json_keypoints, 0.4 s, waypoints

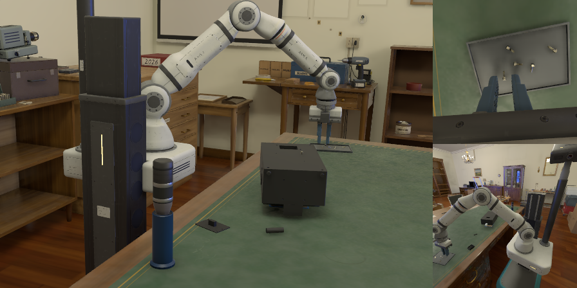R 448 -480 36, 11 2 -99, 22 -97 0, 18. Base. Camera -1402 -920 461, 88 41 -24, 43 -90 3
{"arm": {"points": [435.6, -482.1, 155.4, 443.9, -460.9, 36.0, 452.6, -498.4, 36.2]}, "base": [0.0, 0.0, 0.000]}

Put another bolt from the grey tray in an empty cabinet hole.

{"arm": {"points": [427.5, -483.7, 144.5, 436.4, -464.5, 25.2, 444.0, -497.7, 25.3]}}
